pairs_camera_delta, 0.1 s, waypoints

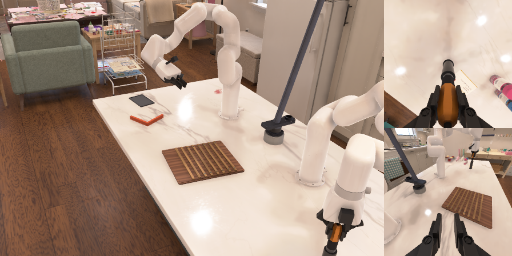R -57 -222 1868, 68 64 -36, -68 35 -65, 22. L 423 302 1094, -2 86 52, 98 13 -18, 27. Camera 1740, 2 -87 -49

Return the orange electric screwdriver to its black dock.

R: position x=+0 y=+0 z=+0 rotation rx=+0.4 ry=+0.3 rz=-0.1 | L: position x=-1 y=-1 z=+0 rotation rx=+0.3 ry=+0.1 rz=-0.1 grip=-26
